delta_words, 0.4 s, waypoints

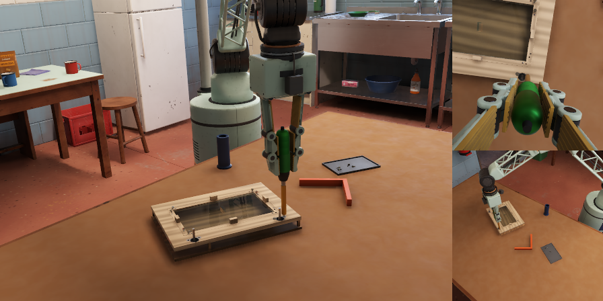R 107 399 985, 0 100 2, 93 -1 36, 31. Base. Camera 574, -2 35 94, 100 5 0

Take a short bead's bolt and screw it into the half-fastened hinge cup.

R left 3 up 1 away 2 tipaway 0 close 11
